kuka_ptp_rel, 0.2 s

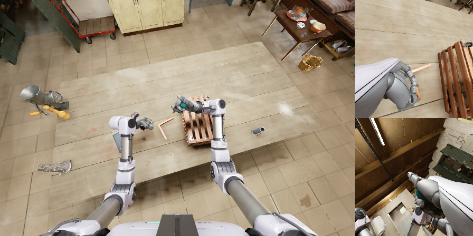R joints 19 -3 86 114 -94 5, 425 13 383, -74 65 20, 66 62 43, 0, tips 68 94 79, 21 33 70, 5 29 63, -10 29 61, -27 40 72. L joints 4 2 107 32 -95 51, 435 150 142, -28 -78 -56, -72 -21 66, 0, tips 16 -40 108, 21 -52 109, 5 -44 68, -12 -41 60, -27 -39 55. Torso joints 702. Base. Head 0 69. Camera 216 0 869, 36 0 -93, 0 -100 0

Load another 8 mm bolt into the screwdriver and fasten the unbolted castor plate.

R: PTP_REL {A1 -0.42, A2 -0.40, A3 -0.46, A4 2.79, A5 -4.38, A6 2.39}
R: GRIP(0.4)
R: SET_ring({ring_x 0.0, ring_y -0.6, ring_z -1.0})
L: PTP_REL {A1 5.25, A2 -1.11, A3 -6.92, A4 8.35, A5 -2.39, A6 -8.62}
L: GRIP(0.3)
